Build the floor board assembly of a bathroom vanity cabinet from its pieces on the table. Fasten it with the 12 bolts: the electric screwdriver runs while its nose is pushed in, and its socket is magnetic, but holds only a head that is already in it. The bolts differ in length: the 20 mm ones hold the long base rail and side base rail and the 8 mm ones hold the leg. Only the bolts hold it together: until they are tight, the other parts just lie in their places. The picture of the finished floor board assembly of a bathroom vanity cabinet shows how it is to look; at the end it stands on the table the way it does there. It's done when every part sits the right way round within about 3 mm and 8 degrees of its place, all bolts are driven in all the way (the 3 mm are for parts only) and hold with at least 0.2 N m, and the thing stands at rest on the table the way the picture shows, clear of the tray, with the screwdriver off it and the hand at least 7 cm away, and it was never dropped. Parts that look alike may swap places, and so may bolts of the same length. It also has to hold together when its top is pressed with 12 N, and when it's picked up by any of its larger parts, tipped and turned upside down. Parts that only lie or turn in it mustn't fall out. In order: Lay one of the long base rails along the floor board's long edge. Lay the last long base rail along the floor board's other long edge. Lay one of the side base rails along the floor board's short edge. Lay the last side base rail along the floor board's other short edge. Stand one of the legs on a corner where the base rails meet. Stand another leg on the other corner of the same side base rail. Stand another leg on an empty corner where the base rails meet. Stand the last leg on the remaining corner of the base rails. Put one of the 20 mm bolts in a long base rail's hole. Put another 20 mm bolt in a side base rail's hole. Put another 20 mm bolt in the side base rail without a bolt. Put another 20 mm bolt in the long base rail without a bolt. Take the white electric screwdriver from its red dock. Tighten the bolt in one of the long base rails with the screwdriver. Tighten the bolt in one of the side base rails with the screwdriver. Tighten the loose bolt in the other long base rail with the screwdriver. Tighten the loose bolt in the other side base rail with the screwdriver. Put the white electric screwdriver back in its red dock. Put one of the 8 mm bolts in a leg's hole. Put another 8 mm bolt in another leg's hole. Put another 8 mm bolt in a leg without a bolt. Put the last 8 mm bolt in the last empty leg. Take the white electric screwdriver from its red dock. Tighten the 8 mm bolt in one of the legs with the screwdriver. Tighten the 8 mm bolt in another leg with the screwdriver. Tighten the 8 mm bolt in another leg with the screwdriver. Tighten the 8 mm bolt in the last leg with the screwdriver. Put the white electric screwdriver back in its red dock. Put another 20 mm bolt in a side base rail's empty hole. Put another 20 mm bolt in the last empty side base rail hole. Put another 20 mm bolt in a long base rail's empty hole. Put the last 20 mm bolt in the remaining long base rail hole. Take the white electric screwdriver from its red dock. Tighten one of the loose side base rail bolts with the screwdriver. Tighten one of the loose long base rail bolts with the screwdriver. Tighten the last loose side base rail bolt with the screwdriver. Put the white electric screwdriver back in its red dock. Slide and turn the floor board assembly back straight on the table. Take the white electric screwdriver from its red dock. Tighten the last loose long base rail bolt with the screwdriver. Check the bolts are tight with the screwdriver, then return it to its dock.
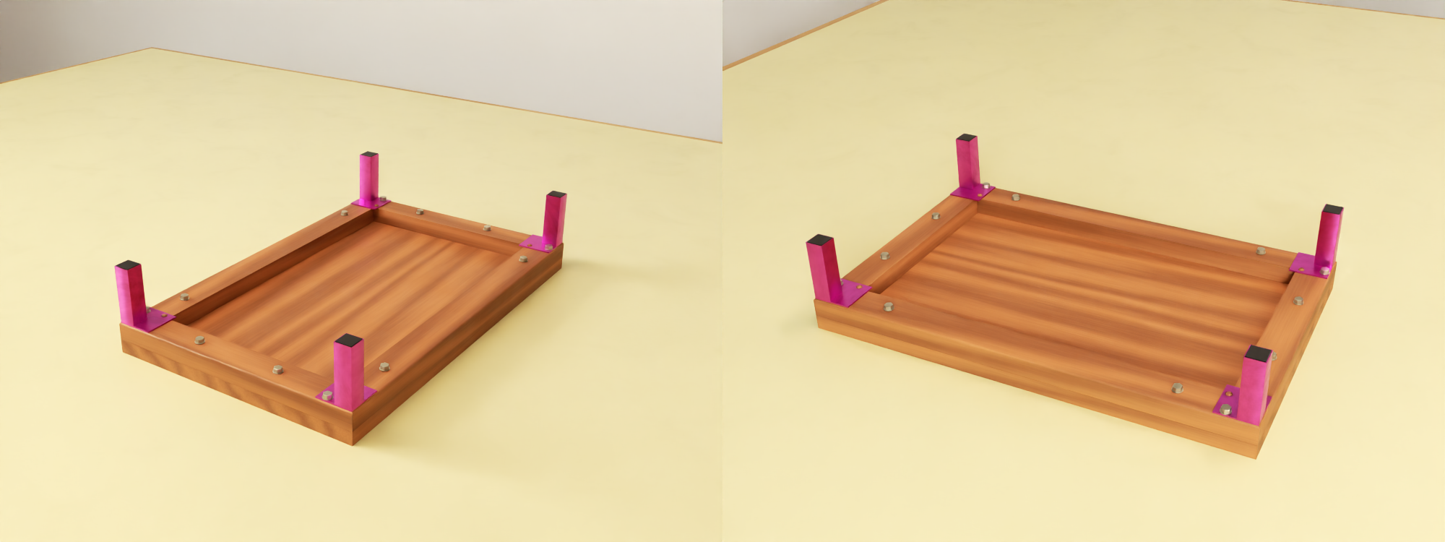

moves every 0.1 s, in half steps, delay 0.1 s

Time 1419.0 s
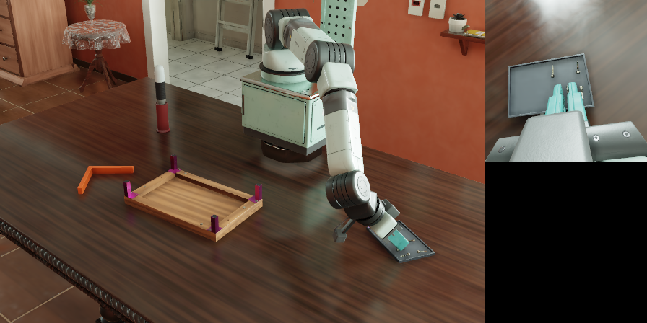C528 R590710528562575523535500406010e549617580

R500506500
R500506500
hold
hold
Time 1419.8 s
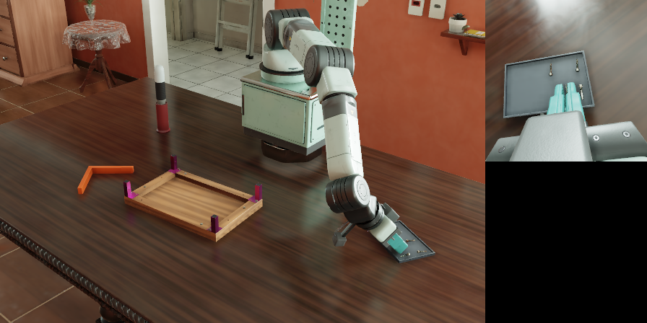C528 R590711528562575523535500406007e549619580

hold
hold
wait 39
R500496500
R500490500
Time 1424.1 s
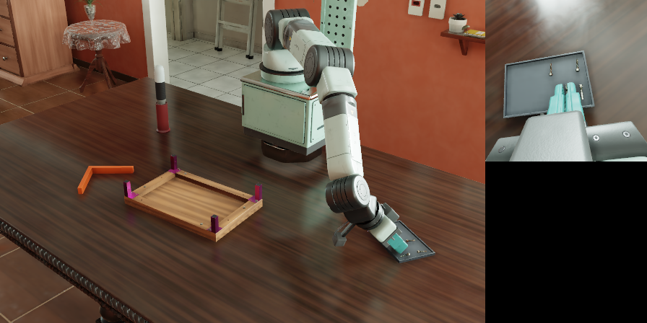C528 R590711528562575523535500406006e549619580

R499482497498500499500
R499476490496502499500
R498472477491506499500e488468500
R495476463484512499500
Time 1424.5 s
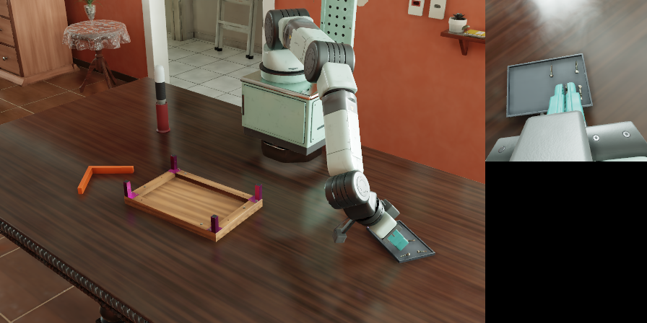C528 R590708527563575522534499406006e549616580

R491482448477516499500
R492490435472518499500
R487494429469522499500
R479498426470524502500
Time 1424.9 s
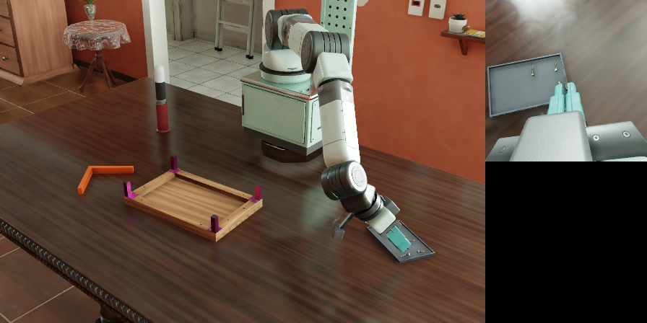C528 R589704517565576504524484404006e546611580

R470496428471524505500
R467496430472524506500
R460494433473526509500
R454494439473526511500
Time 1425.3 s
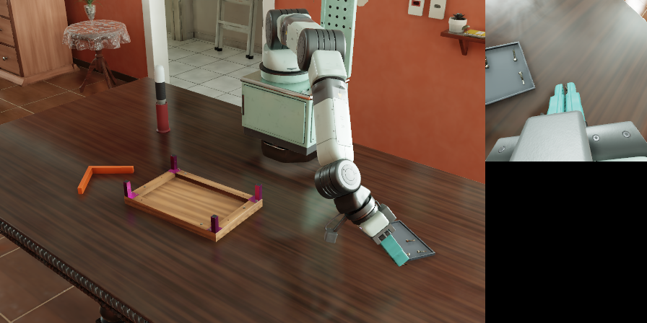C528 R583704502561576477509465407006e544609580

R446494443475526512500
R436494444479528515500
R431496448482530517500
R427494455484530518500
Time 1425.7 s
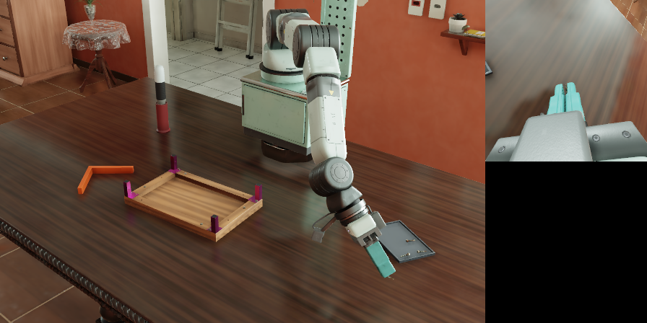C528 R572702490548575454496450414006e541606580

R423496464487528520500
R416496471489528521500
R417498481493530522500e474488500
R416500490496530521500
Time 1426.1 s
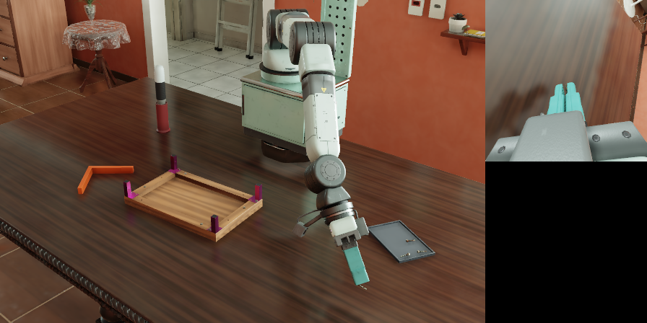C528 R556701482527574439487440421006e538604580

R414500496499528523500e474490500
R413502505501528524500e483490501
R412502514505530525500
R417504525509528523500
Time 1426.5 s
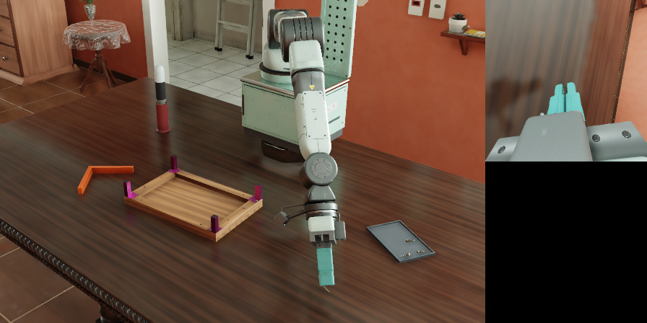C528 R538701482501576435481436426006e532602580

R416504534512528522500
R416504541514528523500
R424502546517526521500
R429504554520526520500
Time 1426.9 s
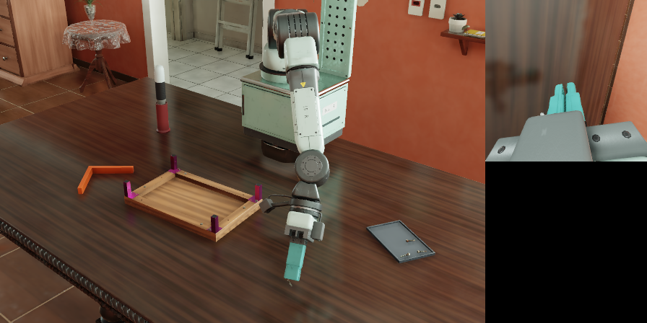C528 R521702488476578443476438425006e530600580

R435502560523526520500
R440502566524524518500
R444500571526522515500
R454500575527522513500
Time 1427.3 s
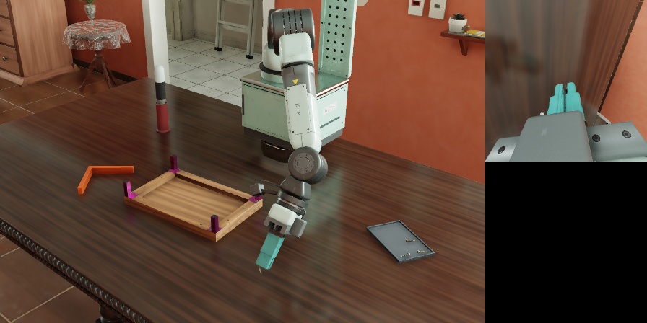C528 R507702500456581461470446421006e527598581

R460500576530522512500
R466500578531520511500
R470498578531520508500
R476494580532520506500
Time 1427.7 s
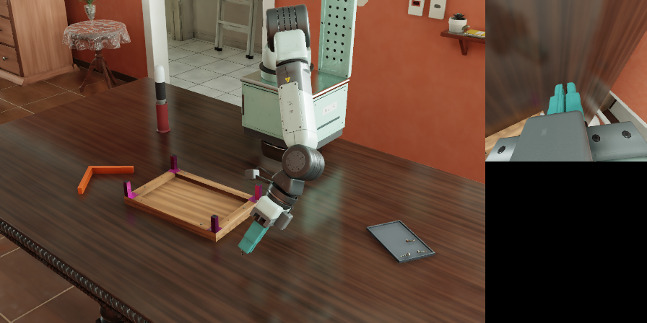C528 R498702516445582486462460417006e524596581

R481492581533518505500
R486488579535516501500
R493486577533516500500
R498486575533516500500
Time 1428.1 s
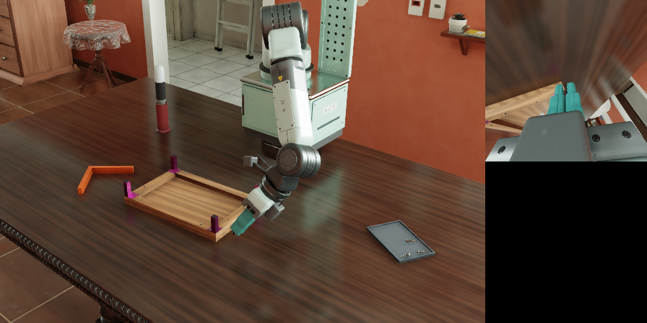C528 R494701533442581512452479415006e521595582

R502492570530514498500
R502502556523512498500
R499512538517508499500
R497522522
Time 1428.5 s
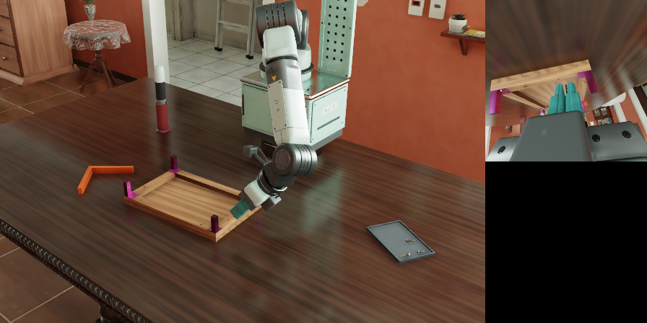C528 R494699547445577534443496418006e519595583

R497524512504502501500
R497520505
R500512500
hold
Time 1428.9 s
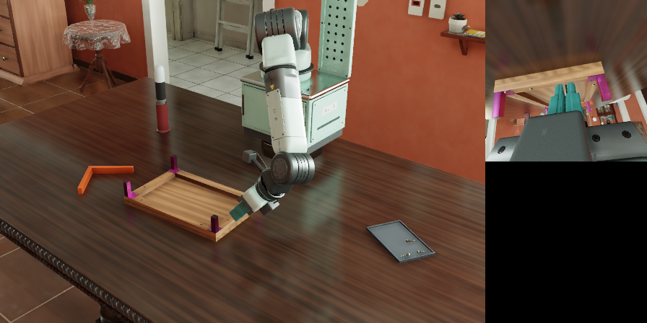C528 R494703550446575539442500419006e519598582

hold
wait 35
R497500501
R495502504499500497500
R492502505
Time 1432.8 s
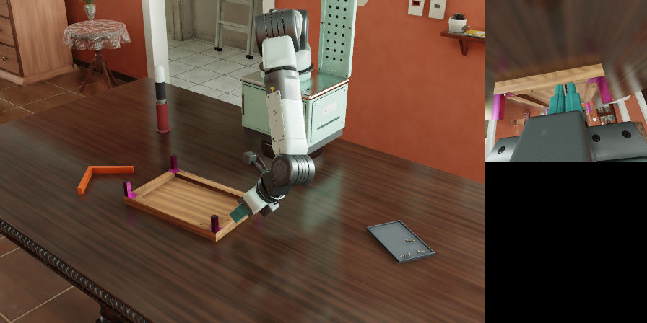C528 R494704550446575539442500419006e519599581

R493500503
R493500503499500497500
R492502505
R492502505
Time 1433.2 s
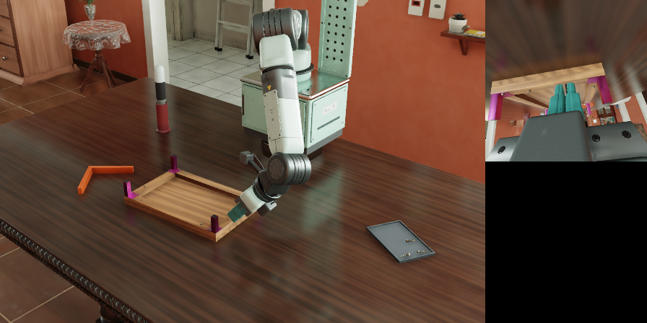C528 R492704551447576538442501419006e517598582

R495500504498502499500
R495500504499502497500
R495500504
hold
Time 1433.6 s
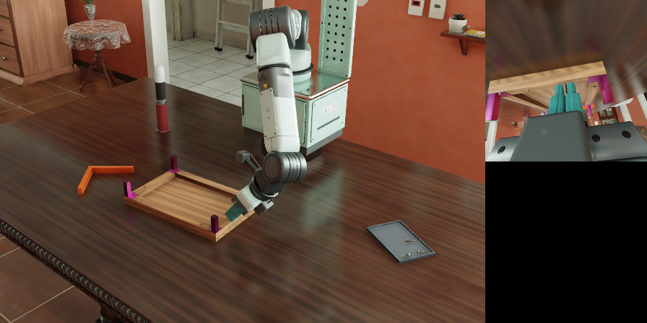C528 R491704552449577538441501419006e515597582

R499500502
hold
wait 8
R500502500
hold
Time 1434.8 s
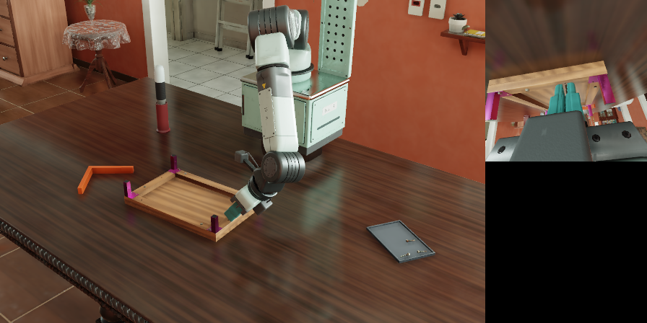C528 R491704552449577539441502419006e515597582

hold
hold
hold
R500502500
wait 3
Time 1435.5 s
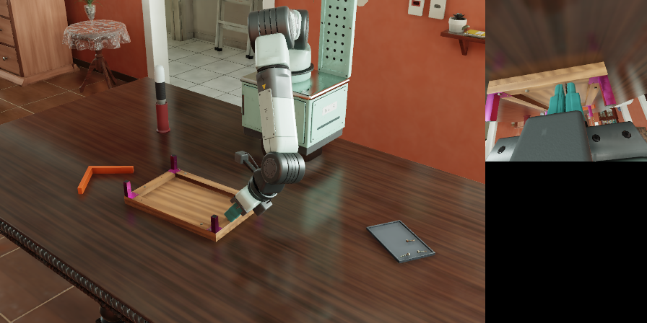C528 R491705552449577539441502419006e515598582

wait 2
R500502500
hold
R500502500
R500502500
hold
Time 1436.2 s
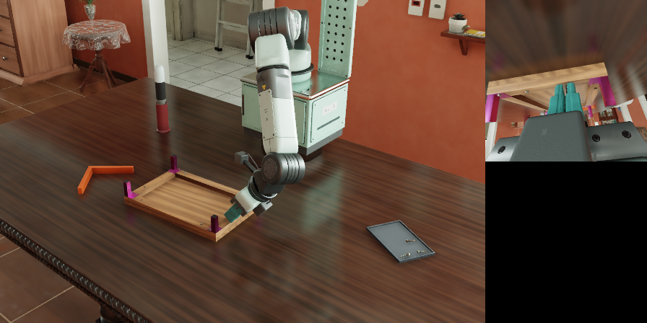C528 R491705552449577539441502419006e515598582

R500502500
R500502500
R500502500
R500502500
R500502500
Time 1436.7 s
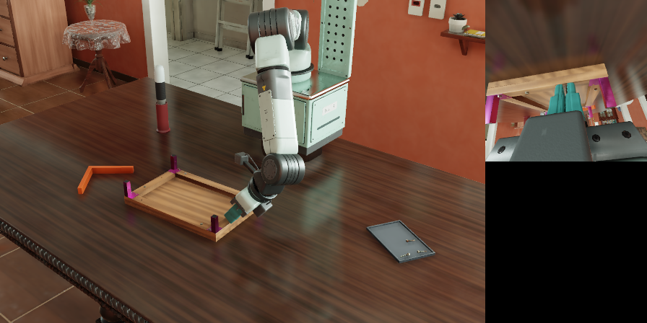C528 R491706552449577539441502419006e515598582

R500502500
hold
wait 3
Re534494496
R500500500500500500505
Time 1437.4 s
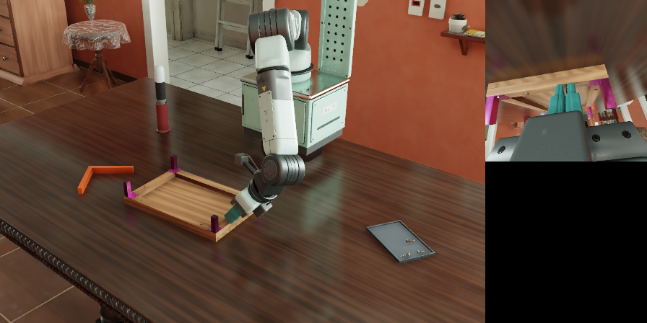C528 R491706552449577539441502419006e515599582

hold
hold
hold
hold
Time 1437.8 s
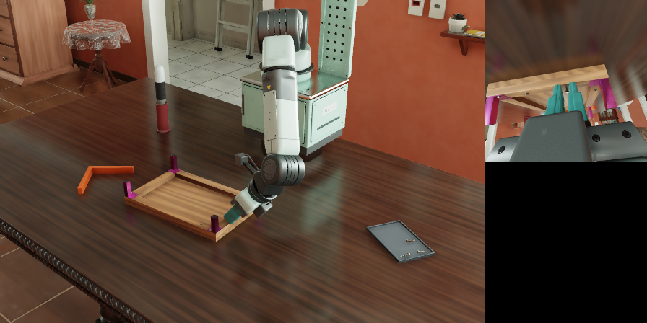C528 R491706552449577539441502419011e519598582

hold
hold
hold
hold
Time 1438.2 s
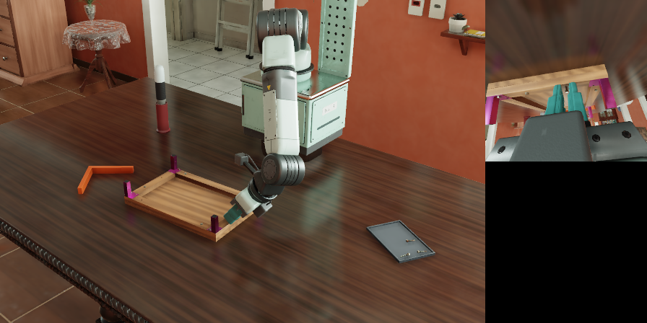C528 R491706552449577539441502419011e519598582

hold
hold
hold
hold
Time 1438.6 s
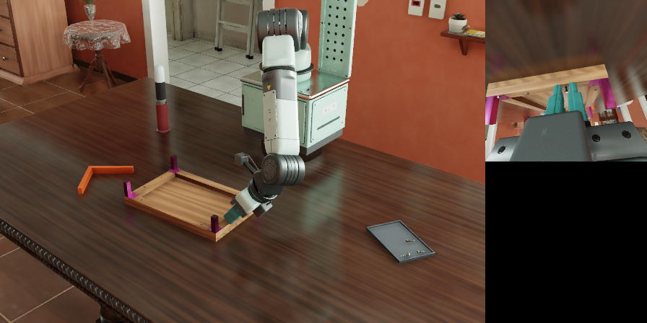C528 R491706552449577539441502419011e519598582

hold
hold
hold
hold
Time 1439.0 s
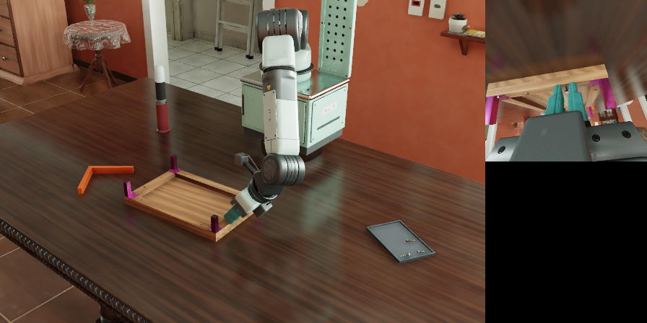C528 R491706552449577539441502419011e519598582

hold
hold
hold
hold
